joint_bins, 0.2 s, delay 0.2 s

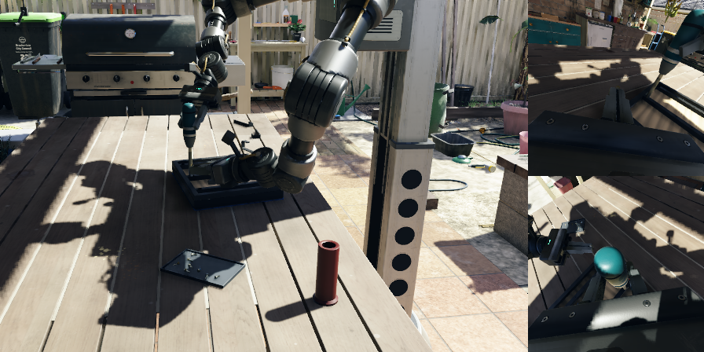R joints 76 19 -117 101 -7 -24 -96, 517 50 194, 33 69 -64, 90 -43 0, 36. L joints 43 43 -121 92 58 -8 -123, 497 201 112, 80 -56 -21, -57 -82 0, 2. Torso joints 864. Base. Camera 453 1439 543, -10 -93 -34, -99 10 2

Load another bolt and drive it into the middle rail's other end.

136 130 131 136 120 125 136 1 128 128 128 128 128 128 128 11 128 128 128 128
